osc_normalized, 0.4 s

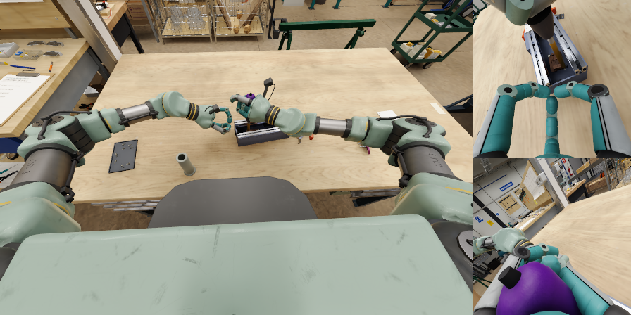R 557 -7 183, 56 82 -5, 34 -28 -90, 12, tips 0 3 136, -13 -8 57, 19 -13 85. L 537 3 69, 10 -80 -58, -98 -17 7, 8, tips 0 12 133, 10 -6 133, -10 -6 132. Base. Camera 92 -4 580, 49 -2 -87, -5 -100 0

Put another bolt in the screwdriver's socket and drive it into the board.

[-0.025, 0.006, -0.005, -0.010, 0.002, 0.090, 1.00, 0.000, 0.000, 0.000, 0.000, 0.000, 0.000, 0.000, 0.000, 0.000, 0.000, 0.000, 0.000, 0.000, 0.000, 0.000, 0.90, 0.000, 0.000, 0.000, 0.000, 0.000, 0.000, 0.000, 0.000, 0.000, 0.000, 0.000, 0.000]
